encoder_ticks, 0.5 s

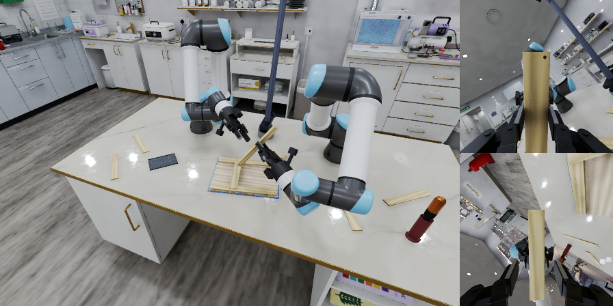R joints 23 9 139 215 63 -49, 433 3 261, 58 74 -34, -75 32 -58, 54. L joints 0 40 83 7 41 -59, 478 105 258, -59 -76 28, -72 34 -60, 36. Camera 1223 291 805, -73 -32 -60, -39 92 -3
2310,2149,3632,4499,2765,1493,54,2047,2500,2990,2127,2516,1382,36

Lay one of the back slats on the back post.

2309,2150,3632,4501,2762,1493,54,2056,2521,2983,2081,2521,1340,32
